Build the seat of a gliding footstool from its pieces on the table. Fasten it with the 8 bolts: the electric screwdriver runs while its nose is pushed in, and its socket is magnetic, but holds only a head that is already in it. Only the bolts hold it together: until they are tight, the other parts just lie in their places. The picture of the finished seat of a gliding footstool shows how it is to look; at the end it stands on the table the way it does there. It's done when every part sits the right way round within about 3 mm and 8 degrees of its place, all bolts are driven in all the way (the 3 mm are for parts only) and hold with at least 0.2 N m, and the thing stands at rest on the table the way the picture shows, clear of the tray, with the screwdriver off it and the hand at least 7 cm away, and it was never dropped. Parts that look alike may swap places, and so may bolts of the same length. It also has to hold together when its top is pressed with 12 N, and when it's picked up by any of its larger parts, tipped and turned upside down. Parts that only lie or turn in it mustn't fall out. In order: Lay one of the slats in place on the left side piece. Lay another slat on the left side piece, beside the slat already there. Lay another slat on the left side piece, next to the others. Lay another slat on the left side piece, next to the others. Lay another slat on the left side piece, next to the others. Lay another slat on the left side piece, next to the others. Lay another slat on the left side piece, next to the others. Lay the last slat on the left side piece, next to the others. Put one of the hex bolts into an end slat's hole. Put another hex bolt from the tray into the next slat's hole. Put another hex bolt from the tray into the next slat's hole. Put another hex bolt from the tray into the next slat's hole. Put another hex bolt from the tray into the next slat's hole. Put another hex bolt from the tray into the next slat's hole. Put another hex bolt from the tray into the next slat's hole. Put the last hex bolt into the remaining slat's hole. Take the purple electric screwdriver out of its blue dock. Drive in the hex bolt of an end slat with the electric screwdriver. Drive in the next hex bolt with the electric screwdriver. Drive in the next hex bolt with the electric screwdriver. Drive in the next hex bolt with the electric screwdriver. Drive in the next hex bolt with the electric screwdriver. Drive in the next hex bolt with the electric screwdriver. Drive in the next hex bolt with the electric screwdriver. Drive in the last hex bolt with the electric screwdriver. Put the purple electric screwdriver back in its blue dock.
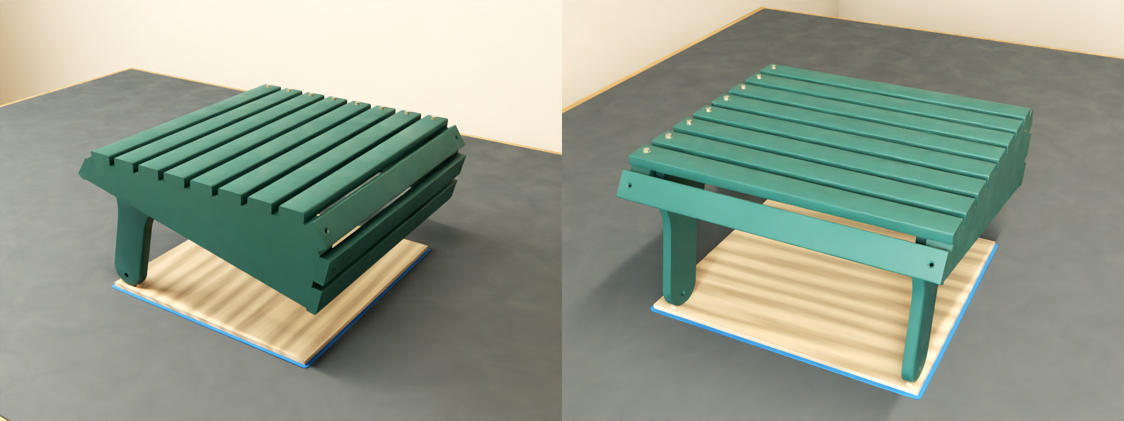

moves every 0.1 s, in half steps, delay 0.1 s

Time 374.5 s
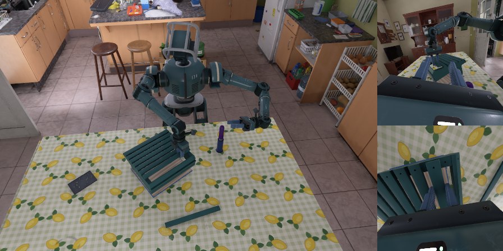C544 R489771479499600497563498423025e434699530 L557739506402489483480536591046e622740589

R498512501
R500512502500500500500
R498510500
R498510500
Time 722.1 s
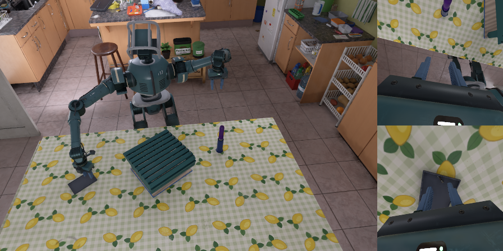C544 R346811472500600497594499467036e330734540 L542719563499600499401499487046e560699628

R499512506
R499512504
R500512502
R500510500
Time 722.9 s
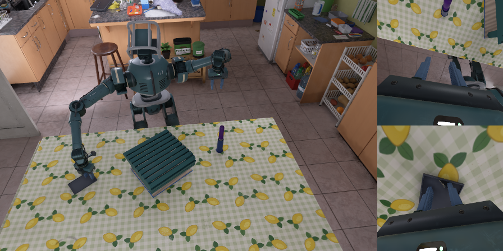C544 R346815473500600497595499468036e330736541 L542719563499600499401499487046e560699628

hold
hold
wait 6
R499498498500502500500
R499498498500502500476
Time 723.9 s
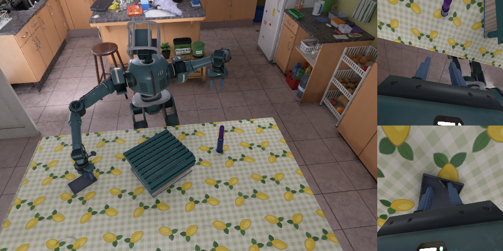C544 R346815473500600497595499468036e330736541 L542719563499600499401499487046e560699628

hold
hold
hold
hold
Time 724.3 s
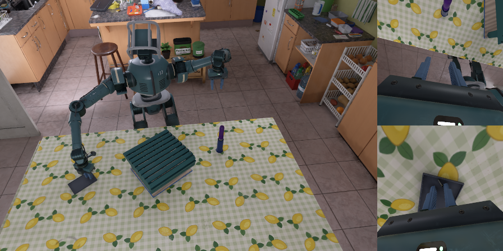C544 R345815472500600497594499467015e330736541 L542719563499600499401499487046e560699628

hold
hold
hold
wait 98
R500492502
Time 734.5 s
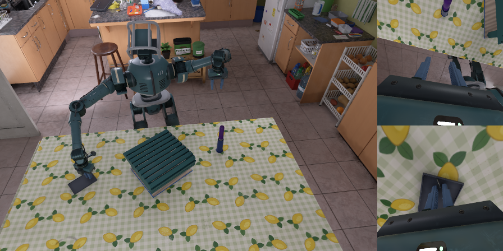C544 R345815472500600497594499467012e330736540 L542719563499600499401499487046e560699628

R501478504
R501470513507502496508
R503472530517510488500
R502478552529518480500
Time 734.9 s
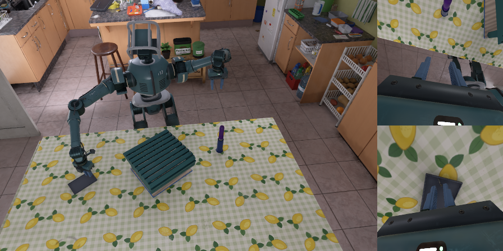C544 R346810475502600501594498465020e328734541 L542719563499600499401499487046e560699628

R499482574543522473500
R501484584550524470500
R502482582551526473500
R502484570548522478500
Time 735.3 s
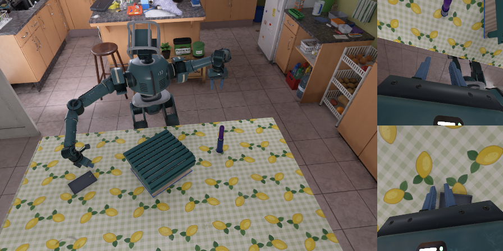C544 R346806490524593529585495448020e326735543 L542719563499600499401499487046e560699628

R503488550537514484500
R503494530523508491500
R501496513509504496500
hold
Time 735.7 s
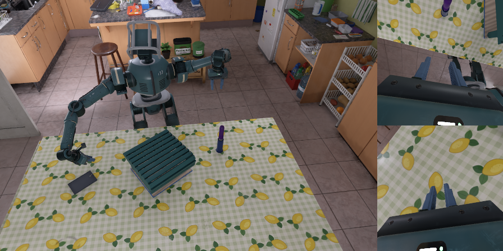C544 R346803499537581547579499439020e327738543 L542719563499600499401499487046e560699628

hold
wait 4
B498497504
B495491510
B493485516
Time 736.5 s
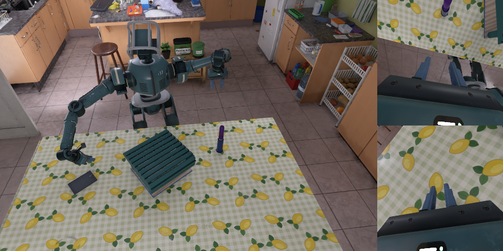C544 R346803499537580547580499439020e327738543 L542719564499600499401499487046e559699629

B490481521
B488476526
B486472531
B485469535
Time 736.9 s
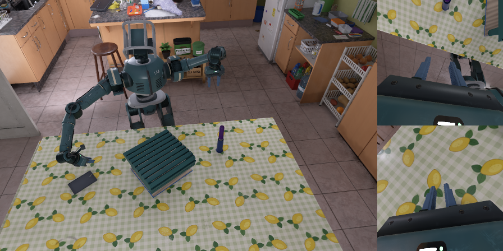C544 R346803495534580549583499445020e323738538 L537719572499600499402499481046e550699638

B483467538
B482465540
B482463541
B482463541
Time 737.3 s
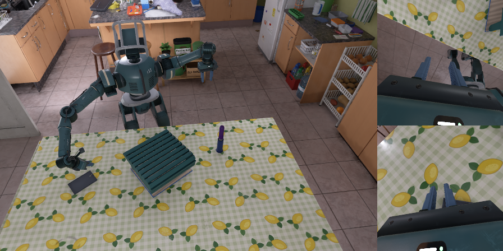C544 R345803489528580552589499454020e319738529 L526719587499600499405499470046e532699654

B483464540
B483465539
B484467537
B485471533
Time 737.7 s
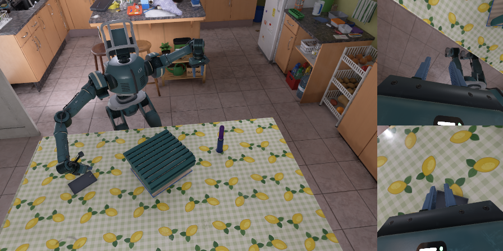C544 R346803481521580556594499466020e314738518 L513719601499600499409499458046e511699669

B487475529
B489479524
B492483519
B494488513
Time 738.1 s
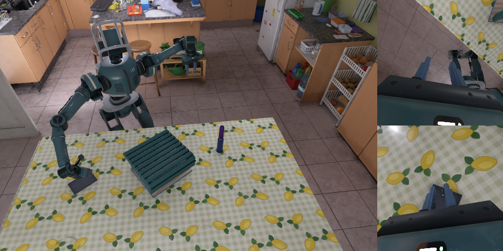C544 R347803476516580557597499475020e312738510 L502719611499600499413499450046e494699678

B496493507
hold
hold
hold
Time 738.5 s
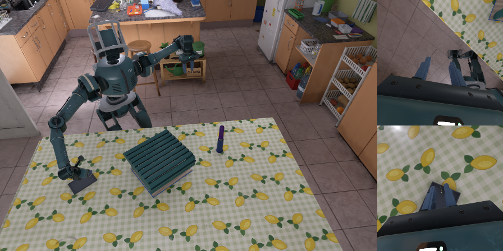C544 R347803475515580558597499477020e311738507 L499719613500600499415499448046e489699680

hold
hold
hold
hold
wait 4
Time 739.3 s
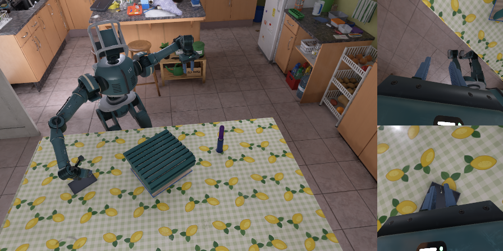C544 R347803475515580558597499477020e311738507 L499719613499600499415499448046e489699680

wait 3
R500502500
R500514500
R502524499
R502526499
R500524500
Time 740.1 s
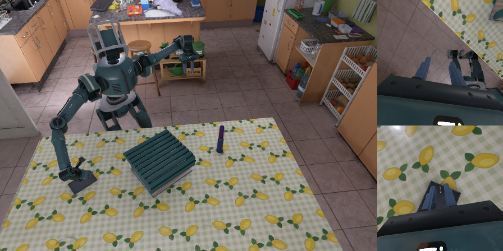C544 R347806474515580558597499477020e312739507 L499719613499600499415499448046e489699680

R500514502
hold
hold
hold
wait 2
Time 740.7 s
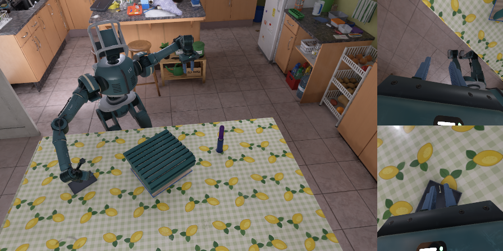C544 R347809475515580558597499477020e314741507 L499719613499600499415499448046e489699680

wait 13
R500502500500500500493
R498506500500502500500
R498508500
R496510499502502500500
R496510499502502500500
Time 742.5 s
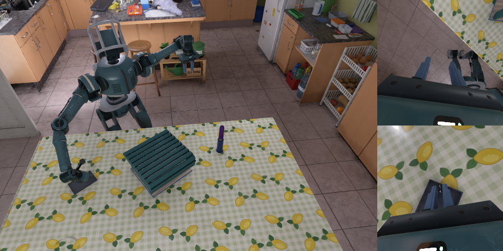C544 R346810475515580558597499476013e314741507 L499719613499600499415499448046e489699680

R498512501500502500500
R498512501
R498512500
R500512498
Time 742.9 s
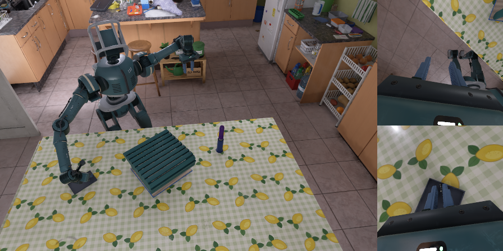C544 R346813475516580558597499475013e314743507 L499719613499600499415499448046e489699680

R500500500
hold
hold
hold
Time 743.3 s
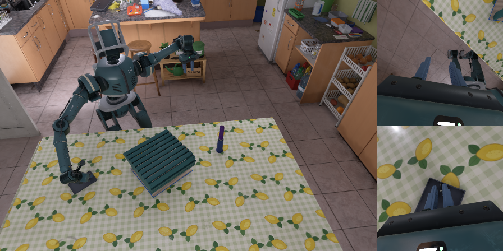C544 R346813475516580558597499475013e315743507 L499719613499600499415499448046e489699680

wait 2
R500500500500500500487
hold
R502500499
hold
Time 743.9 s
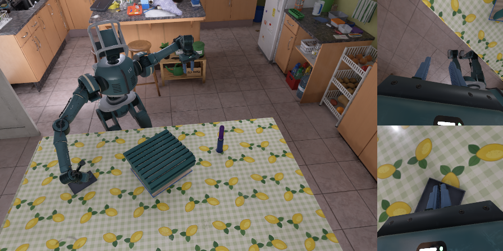C544 R346813475516580558597499475006e315743507 L499719613499600499415499448046e489699680

R500500500
hold
hold
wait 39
R502486500
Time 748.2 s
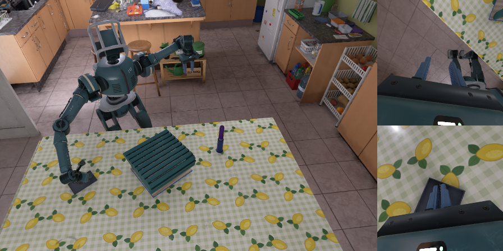C544 R346813475516580558597499475006e315743507 L499719613499600499415499448046e489699680

R504468501
R519456508499496504500
R537452519498490508500
R552450531497484512500
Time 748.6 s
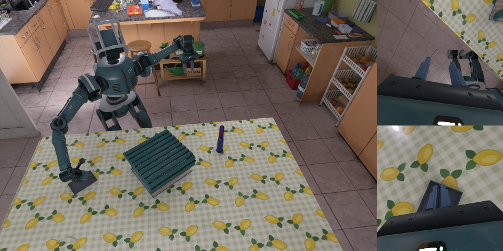C544 R348807475514581558597500476006e312740507 L499719613499600499415499448046e489699680

R559446538494480515500
R564446542492478517500
R568446542490480516500
R571448541486480515500
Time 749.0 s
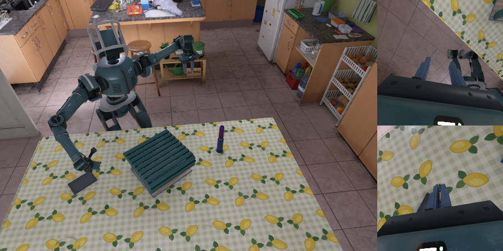C544 R360796483497584554599510490006e313734506 L499719613499600499415499448046e489699680

R573448537483478512500
R572448535481480512500e548470488
R570450535479480512500
R576458534477480509500
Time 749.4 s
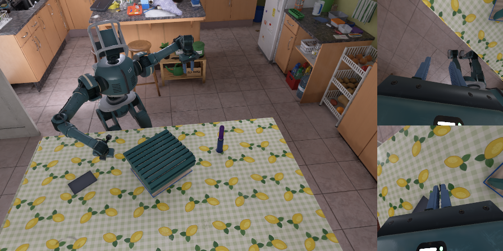C544 R376784492480589541598520503006e322729504 L499719613499600499415499448046e489699680

R585468534474480506500
R589470533470480505500e578458500
R585470534469482503500 Le500502500
R582468537467482501500e573458511
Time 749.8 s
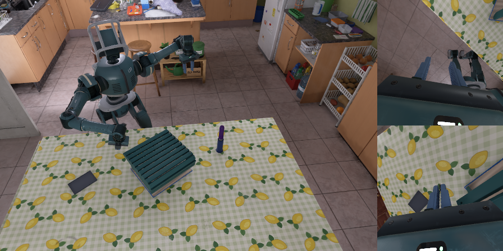C544 R394777500470593519595528513006e337722503 L499719613499600499415499448046e489698680

R584470538466482498500
R586464536464482494500e575452523
R584468538465484490500e571446531
R586472538464484486500
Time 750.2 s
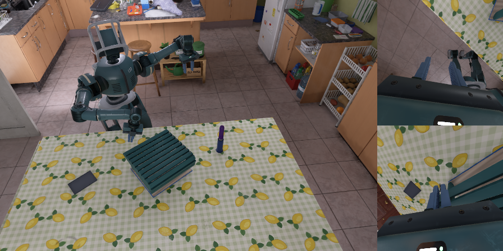C544 R412770508470595490593531518006e354713506 L499719613499600499415499448046e489699680

R586478538463484483500
R588486539463482481500
R594488538464482477500
R598490539467482476500
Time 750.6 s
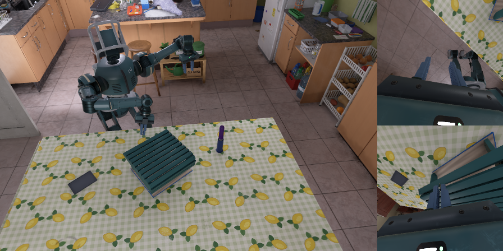C544 R431765517484591461594526522006e369705514 L499719613499600499415499448046e489699680

R598490539467482472500
R597492541468482468500
R593492540473482467500
R572500533479484475500
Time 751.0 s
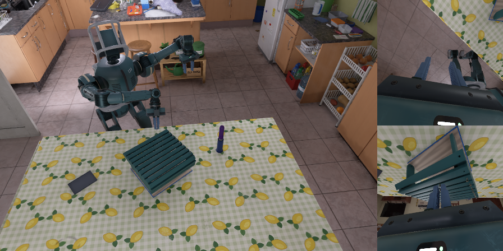C544 R452764526508578439595513529006e383703524 L499719613499600499415499448046e489699680

R546514523488490483500
R522526511494496490500
R505532503499498498500
R499524498
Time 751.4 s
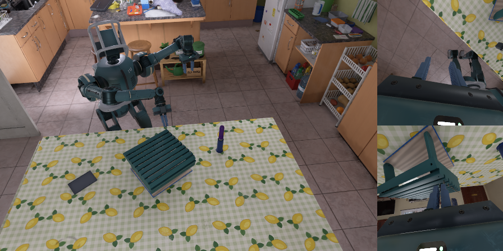C544 R463767531524569432593503536006e389705529 L499719613499600499415499448046e489699680

hold
hold
hold
hold
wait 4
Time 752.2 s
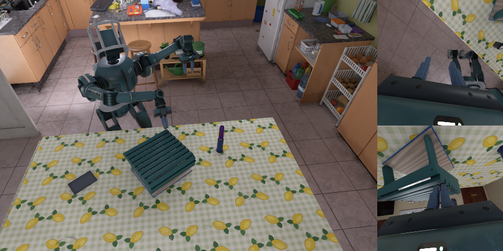C544 R463770531524569432593503536006e390707529 L499719613499600499415499448046e489699680

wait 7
R500502500
R500506500
R500508500
R500510500
R500510502
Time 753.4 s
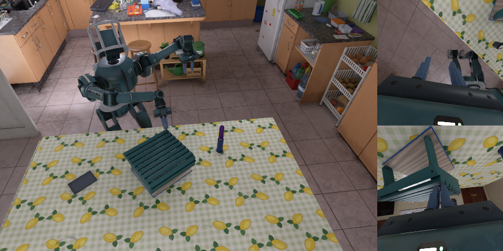C544 R463771531524569432593503536006e390707529 L499719613499600499415499448046e489699680

R500500500
hold
R500500500
hold
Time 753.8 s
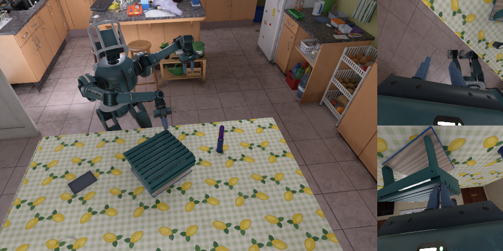C544 R463771531524569432593503536006e390707529 L499719613499600499415499448046e489699680

hold
hold
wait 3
R498502500500500502500
R499504498
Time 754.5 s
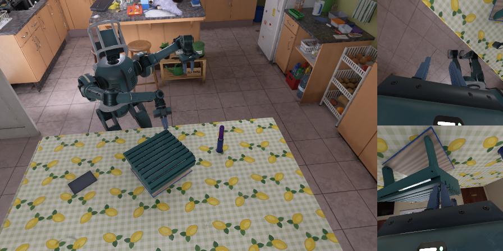C544 R463771531524569432593503536006e390707529 L499719613499600499415499448046e489699680

hold
R500504498
R502504500
hold
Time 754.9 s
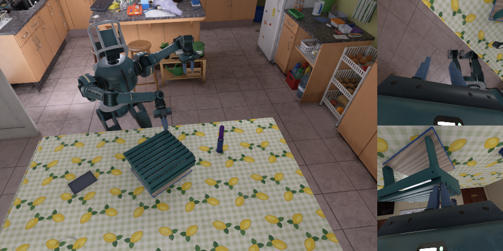C544 R463772531523569432593504536006e390708529 L499719613499600499415499448046e489699680

R501502502
R501504502
R500504502
R499504504
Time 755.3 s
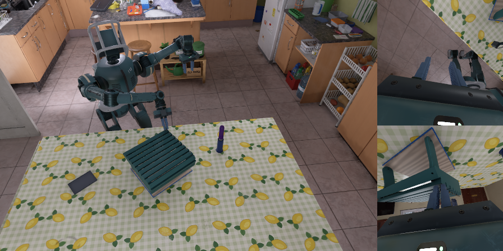C544 R463772531523569431593504536006e390708529 L499719613499600499415499448046e489699680

R498504501
hold
hold
R500504500
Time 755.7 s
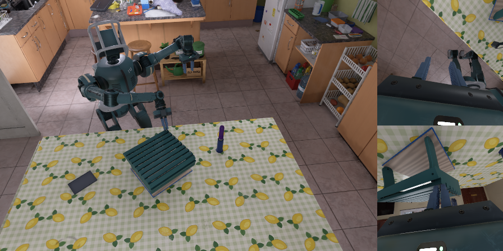C544 R463772531524569431593504536006e390708529 L499719613499600499415499448046e489699680

hold
hold
hold
hold
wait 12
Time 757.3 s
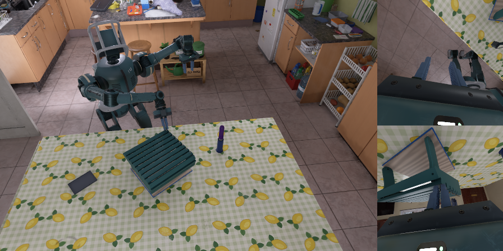C544 R463772531524569431593504536006e390708529 L499719613499600499415499448046e489699680

hold
hold
hold
hold
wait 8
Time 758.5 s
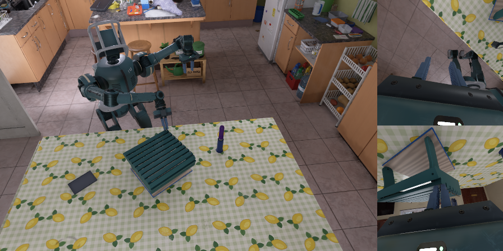C544 R463772531524569431593504536006e390708529 L499719613499600499415499448046e489699680

hold
hold
hold
hold
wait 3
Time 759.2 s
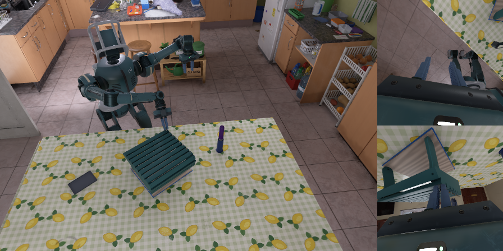C544 R463772531524569431593504536006e390708529 L499719613499600499415499448046e489699680

hold
hold
hold
hold
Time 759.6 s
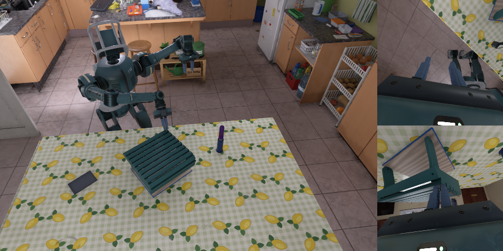C544 R463772531524569431593504536006e390708529 L499719613499600499415499448046e489699680

hold
hold
hold
hold
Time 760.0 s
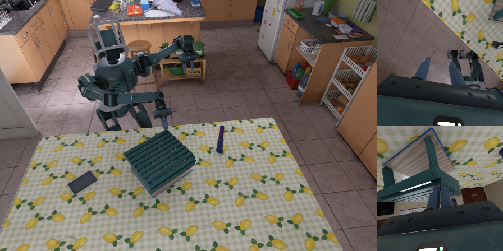C544 R463772531524569431593504536006e390708529 L499719613499600499415499448046e489699680

hold
hold
hold
hold
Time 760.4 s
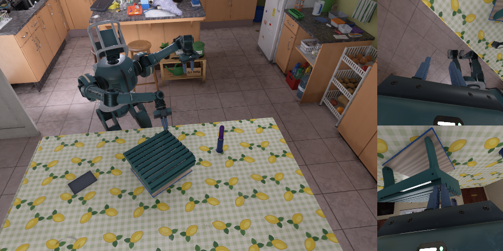C544 R463772531524569431593504536006e390708529 L499719613499600499415499448046e489699680

hold
hold
hold
hold
